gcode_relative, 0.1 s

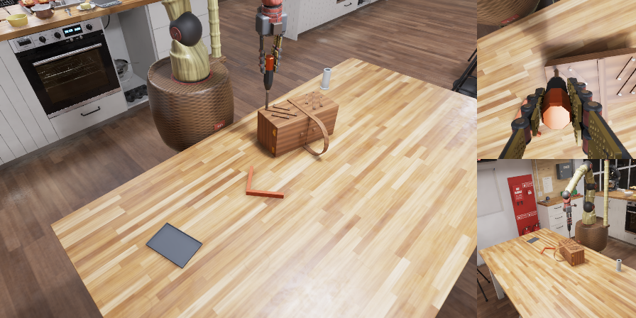R 398 88 1093, -2 0 -100, 34 94 -1, 31. Base. Camera 1090 -684 1587, -55 49 -67, 68 73 -2

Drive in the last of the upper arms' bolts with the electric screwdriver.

G91 G1 X0.6 Y0.8 Z4.5 A0.0 B0.0 C0.0 S0.0
